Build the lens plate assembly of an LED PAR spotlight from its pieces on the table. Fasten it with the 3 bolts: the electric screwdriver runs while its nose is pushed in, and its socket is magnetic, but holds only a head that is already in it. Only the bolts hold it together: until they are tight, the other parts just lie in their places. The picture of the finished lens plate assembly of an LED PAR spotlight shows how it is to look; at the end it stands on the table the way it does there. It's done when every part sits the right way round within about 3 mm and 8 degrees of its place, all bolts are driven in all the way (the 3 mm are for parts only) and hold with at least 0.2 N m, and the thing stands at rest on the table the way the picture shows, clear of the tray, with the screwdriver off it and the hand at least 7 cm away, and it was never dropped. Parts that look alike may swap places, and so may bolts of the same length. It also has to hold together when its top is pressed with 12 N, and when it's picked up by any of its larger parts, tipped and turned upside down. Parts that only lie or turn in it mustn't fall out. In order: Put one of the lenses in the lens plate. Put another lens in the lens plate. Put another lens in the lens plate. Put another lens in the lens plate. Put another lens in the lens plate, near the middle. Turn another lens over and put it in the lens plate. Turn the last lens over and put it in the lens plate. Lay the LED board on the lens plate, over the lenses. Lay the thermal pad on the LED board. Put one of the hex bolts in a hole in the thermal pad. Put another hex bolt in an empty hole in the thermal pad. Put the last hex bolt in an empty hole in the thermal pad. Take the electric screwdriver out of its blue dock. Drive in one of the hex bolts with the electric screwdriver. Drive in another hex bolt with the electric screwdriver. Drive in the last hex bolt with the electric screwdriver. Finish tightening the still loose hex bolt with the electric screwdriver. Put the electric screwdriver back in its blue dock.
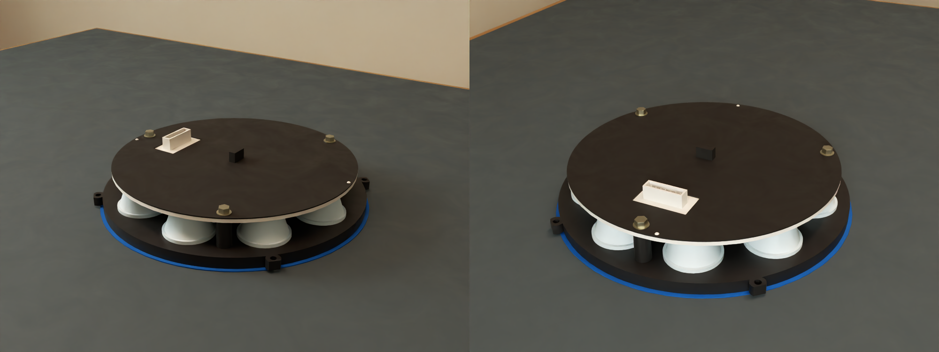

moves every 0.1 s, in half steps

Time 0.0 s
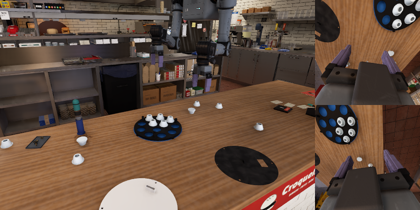C522 R495555570499600499452500588094e529526651 L557574502500600501452499588094e605528578

hold
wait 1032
R499500504499500501500 L503500497497500500478
R496502516495500506500 L511500488492496500500
R494504530491502513500 L522500479484494499500
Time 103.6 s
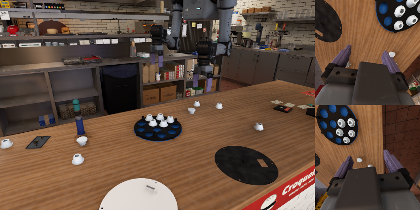C522 R495555572495600497452501588094e530526653 L559574501500600496450503587094e607528578

R489506547484504521500 L532502467476490500500
R488506557480504525500 L541502458469488499500
R489504560479504526500 L542502460466486499500
R487504561477504528500 L543500458466486502500
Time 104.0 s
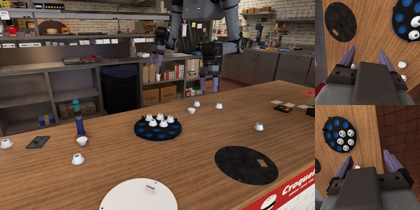C522 R492556584476595482454505589094e527528676 L567575492502596473443523578072e625525574

R482506573479506526500 L553500451468486503500
R478506580481506524500 L559500451469486504500
R478504569482504519500 L551500459475488504500
R476504554485502516500 L541498470479490505500
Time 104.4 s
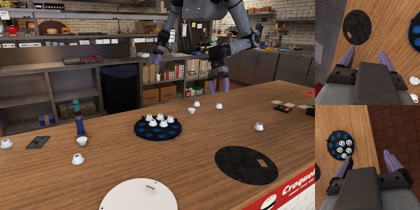C522 R488557600460586470456510589094e511518705 L579575483503589454435537566072e644516566

R477504546487502515500 L536498476480490504500
R475506548486502512500e389400545 L540500477482490505500
R470506554488504510500 L547500475483488506500
R473506556489504509500 L553502481483488506500
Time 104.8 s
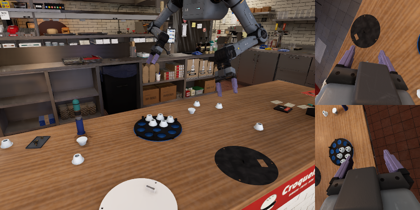C522 R481558611451579463457515589094e487498715 L588575478504582443428542555072e652510563

R462506563489504509500e471436538 L564500480483486509500
R450512573490506508500 L581502482482480514500
R436512577493506505500 L592506494487476518500
R431510573496506499500 L598506503495476520500
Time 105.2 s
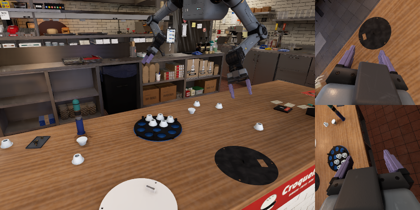C522 R471560625446574460460519590094e485484727 L603575475505576435418540540072e657505573

R427510566500506492500 L596506514505476521500e518468563
R419512562504506487500 L589508527514476518500
R415514555508504483500 L580508537521478516500
R412514549512506478500e480460498 L571510543525480517500e488496546
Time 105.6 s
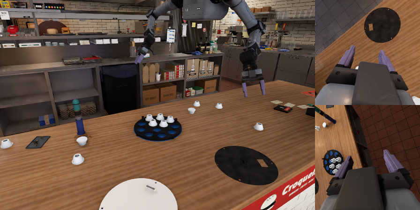C522 R451563639452580465466520592094e485470734 L625577481505583445406523526072e660499586

R413512542516506474500 L566508546528482514500e482504535
R417510535518506471500 L558510553530484511500
R423512528520506469500 L553508554532486510500
R423514522520506469500 L552506558533486508500e505502488
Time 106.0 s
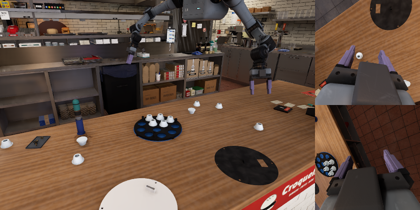C522 R433565647469593478474514596094e478468728 L638579493502594465402509518072e658499590

R429512516520504472500 L546506556534486507500
R440508513521504471500 L536506549536486505500
R451506509520504472500 L532504542534488504500
R455504508520502475500 L527502541530490503500
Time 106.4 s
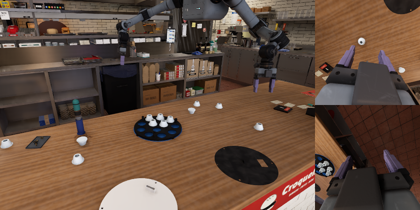C522 R420567650489599492480505598094e468471713 L646580504500599489400501509072e662498583

R464504510516502479500 L523502534524492503500e528474463
R473504505511502485500 L517500523517494502500e528470469
R486504503 L512500514510496501500
R494502500
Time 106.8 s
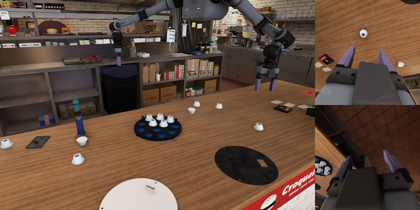C522 R415568651498600499481501598094e463472700 L649580509499600499400499504072e666494578

R499500501503500500500
hold
hold
hold
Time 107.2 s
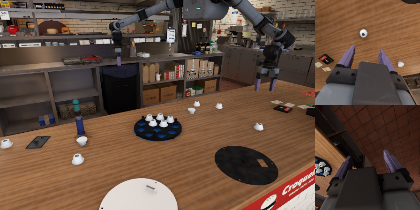C522 R415568651499600500481500598094e463472699 L649580509499600499400499504072e666494578

B502498504
B506495511
B511491520
L497500500 B516488529
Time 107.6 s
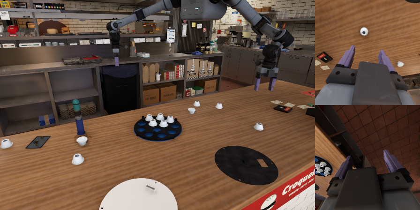C522 R410568644498600500477500597094e458472696 L650580513499600499400499500072e665494581

B522484538
B526481547
B530478554
B534475560
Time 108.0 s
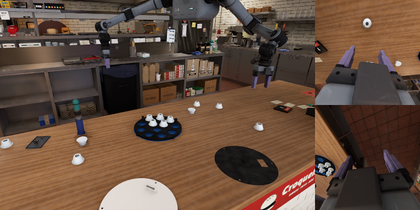C522 R397568625499600500465500594094e435472681 L651580524499600499401499487072e656494595

B538473566
B540472571
B543470575
B545469578
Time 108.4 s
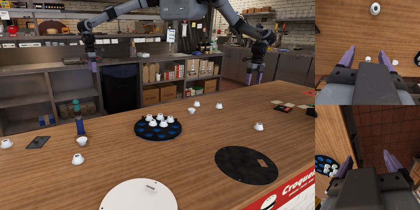C522 R378568582499600499443500582094e405472651 L649579547500600499407499464072e639494614

B545468579
B545468580
B546469580
B545469579
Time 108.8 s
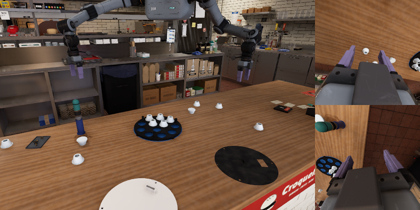C522 R369568536499600499425500566094e380472610 L641580568500600499419499442072e615493631

B544470576
B541471572
R500500500 B538473568
B535475563
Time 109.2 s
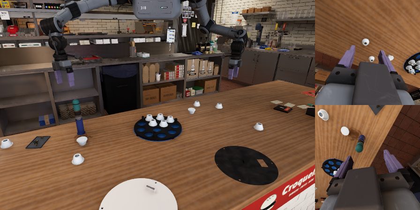C522 R371568499499600499413500550094e366472568 L632580583500600499431499427072e591494641

B532477556
B528480549
B523483541
B518486533
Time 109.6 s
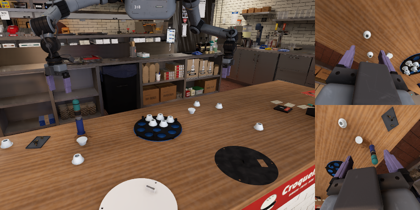C522 R377567470499600499407500536094e362472537 L622580593500600499443499418072e573494644

B513489524
B508493515
hold
hold
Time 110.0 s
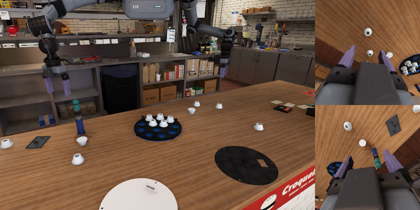C522 R380568462499600499405500531094e361472527 L619580596500600499447499415072e567494645

hold
hold
hold
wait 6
R500502500 L500502500
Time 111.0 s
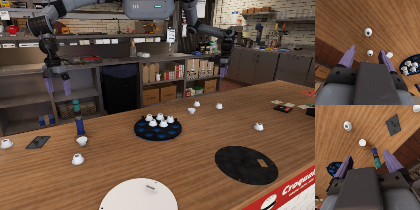C522 R380568462499600499405500531094e361472528 L619580596500600499447499415072e567494645

R500510500 L500510500
R500522500e500522500 L500522500e500522500
R500532500e497536500 L500532500e501538501
R499542501e497546500 L500542500e500548503
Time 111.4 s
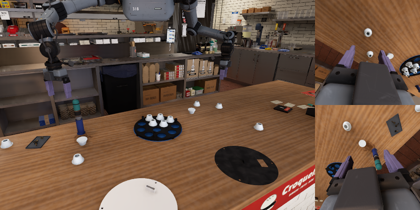C522 R380572462499600499405500531094e362476527 L619584596500600499447499415072e567498645

R500550500e499552501 L500550500e501552501
R500560500e500562500 L500560500e501560501
R500566500e499566499 L501564501e502568504
R500568500e496570499 L500568500e503574506
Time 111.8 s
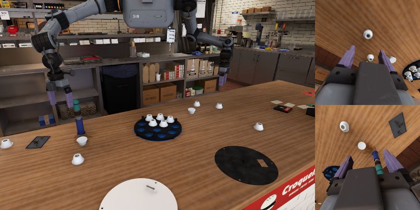C522 R380585462499600499405500531094e362489528 L619597596500600499447499415072e566510644

R500568500e491572498 L499568499e505578510
R500566500e487570496 L499566501e509580514
R501562499e484568494 L500562500e511582518
R501556499e481564494 L500556500e514580521
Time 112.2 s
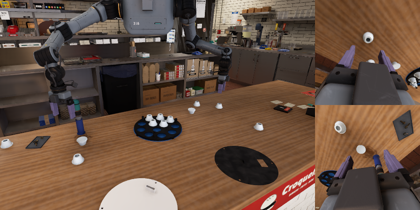C522 R380600462499600498405500531094e364503528 L619612596500600499447499415072e565522642

R499548499e477556493 L499548501e514574523
R499538499e477546493 L499538501e515566525
R500526497e477536493 L499526501e515554525
R501514499e480522492 L500514500e515540525
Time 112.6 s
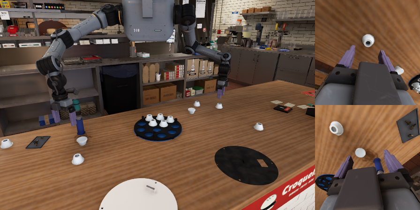C522 R380608462499600498405500531094e364512528 L619620596500600499447499415072e565532643

Re483510492 Le514526521
hold
hold
hold
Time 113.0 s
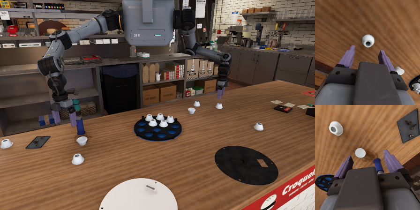C522 R380608462499600498405500532094e362513528 L619621596500600499447499415072e567534645

hold
hold
hold
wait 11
L500502500
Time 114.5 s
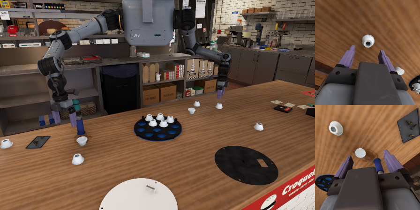C522 R380609462499600499405500531094e362513528 L619621596500600499447499415072e567534644

L500516497500502500500
L501534493500504500500
L501540493
L500536497
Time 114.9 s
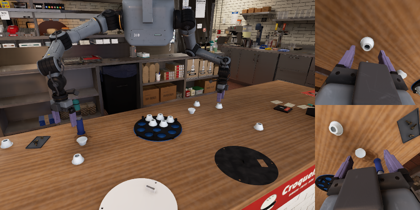C522 R380609462499600499405500531094e362513528 L619628595500600499446499416072e567537643

L500520500
L500506500
hold
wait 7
L500502500
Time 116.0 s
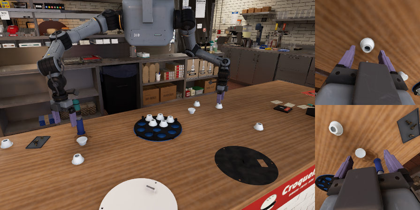C522 R380609462499600499405500531094e362513528 L619629595500600499446499416072e566537642

L500516500
L499530499
L497540500
L499542501
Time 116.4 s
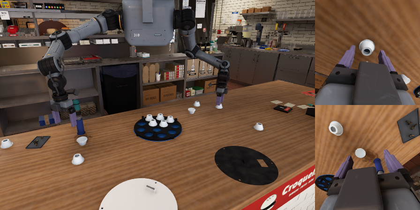C522 R380609462499600499405500531094e362513528 L619635595500600499446499416072e566539641

L500532500
L500520500
L499512501
L500508503
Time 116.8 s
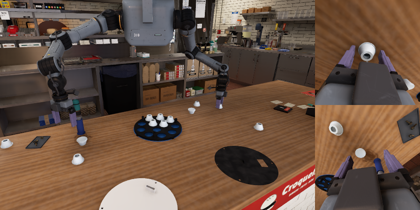C522 R380609462499600499405500531094e362513528 L619641595500600499446499416072e566541639

L501508501
L500508500
hold
hold
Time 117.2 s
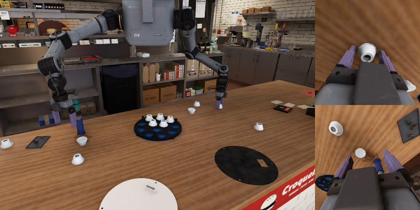C522 R380609462499600499405500531094e362513528 L619642596500600499446499416072e566541639

L501500499500500500466
hold
L500500500
hold
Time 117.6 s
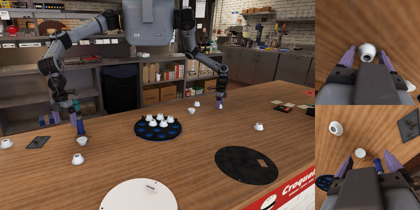C522 R380609462499600499405500531094e362513528 L619642596500600499446499416068e566541639

hold
hold
hold
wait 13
L501486501
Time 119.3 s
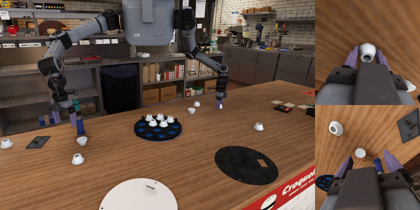C522 R380609462499600499405500531094e362513528 L619642596500600499446499416054e566541639

L501464501
L499438499
L493416496
L479420484501508501500
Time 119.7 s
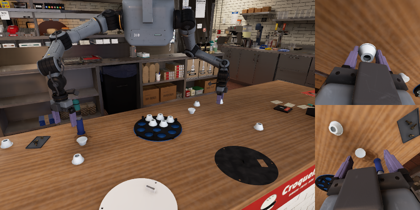C522 R380609462499600499405500531094e362513528 L618629595501600499446500416054e565537642

L463440466501520501500
L445468447500530500500e519478512
L429488435499534501500
L423496433500536503500
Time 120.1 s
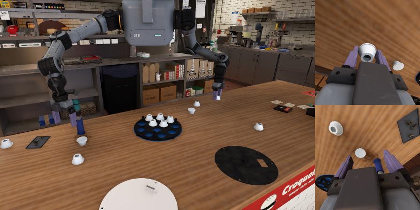C522 R380609462499600499405500531094e362513528 L607621585500600499430500428054e568534645

L423500430499536501500e529500486
L424502428500536500500e542498481
L424500428500536500500e557500470
L424502426499534501500e569504457
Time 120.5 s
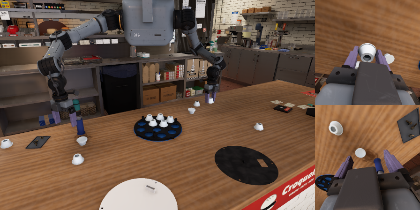C522 R380609462499600499405500531094e362513528 L590621569500600500413500450054e577535640

L426502427499534501500e586502441
R500500500 L427502428499536501500e600500418
L423500430500536503500e598504395
L423498430501536501500e588510374
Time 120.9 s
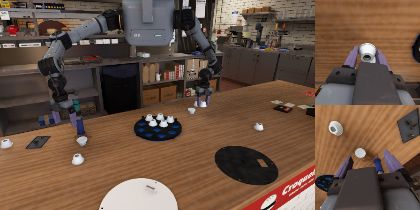C522 R380609462499600499405500531094e362513528 L573621553500600499403499475054e597535623

L426496430500536500500e567516361
L426496430500536500500e541526357
L425498431501534501500e515534359
L429500433501534501500e495532369
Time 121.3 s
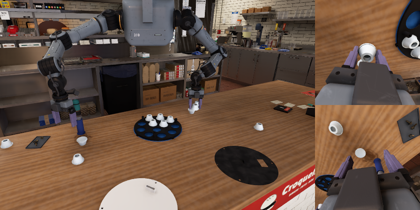C522 R380609462499600499405500531094e362513528 L557621539500600500400500502054e606541592

L433500437500532503500e491520373
L435500441501530501500e493504372
L439498439500530500500e485494368
L436498434500532500500e474490374
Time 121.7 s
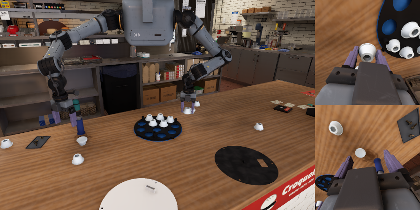C522 R380609462499600499405500531094e362513528 L543621525500600500403500525054e604543564

L432500435501534501500e461494383
L428500434500534500500e448494393
L425500431500534500500e440492399
L423500430500536500500e436482401
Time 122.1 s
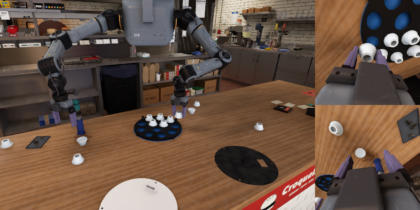C522 R380609462499600499405500531094e362513528 L527621510499600500413499549054e593541540

L423498430500536500500e433472401
L425496431499536501500e432462405
L428498434500536500500e429454411
L432504438500534500500e427452423
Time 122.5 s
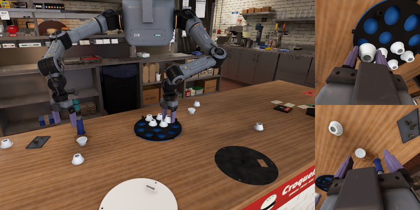C522 R380609462499600499405500531094e362513528 L513621497499600500428499569054e577533519

L447520449500524500500e437466448
L464534465500516500500
L484536482
L494530495499502501500
